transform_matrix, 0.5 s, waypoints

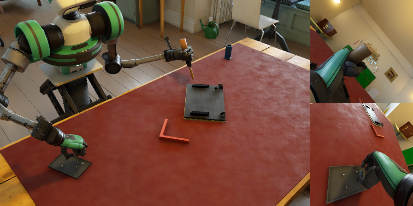R 499 -283 800, 0 -1 -100, 17 99 -1, 4, tips 18 33 107, 18 61 108, 6 43 74, -10 41 66, -21 39 60. L 391 441 984, 66 -70 28, -62 -71 -32, 0, tips 14 -48 121, 23 -43 123, 5 -46 123, -9 -34 65, -21 -36 66. Base. Camera 1409 -653 1720, -62 54 -58, 66 75 0
right matrix: -0.986 0.168 0.000 0.499 0.168 0.986 -0.009 -0.283 -0.002 -0.009 -1.000 0.800; gripper: 0.004; thumb: 0.018 0.033 0.107; index: 0.018 0.061 0.108; middle: 0.006 0.043 0.074; ring: -0.010 0.041 0.066; little: -0.021 0.039 0.060
left matrix: -0.427 -0.623 0.656 0.391 -0.034 -0.714 -0.700 0.441 0.904 -0.321 0.283 0.984; gripper: 0.000; thumb: 0.014 -0.048 0.121; index: 0.023 -0.043 0.123; middle: 0.005 -0.046 0.123; ring: -0.009 -0.034 0.065; little: -0.021 -0.036 0.066
base: 0.000 0.000 0.000

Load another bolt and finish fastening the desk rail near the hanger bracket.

right matrix: -0.758 0.653 -0.003 0.487 0.653 0.758 -0.005 -0.290 -0.002 -0.006 -1.000 0.823; gripper: 0.006; thumb: 0.018 0.032 0.107; index: 0.018 0.063 0.108
left matrix: -0.424 -0.624 0.657 0.391 -0.038 -0.712 -0.701 0.441 0.905 -0.322 0.278 0.985; thumb: 0.013 -0.066 0.112; index: 0.018 -0.032 0.117; middle: 0.005 -0.034 0.115; ring: -0.009 -0.037 0.060; little: -0.021 -0.039 0.059
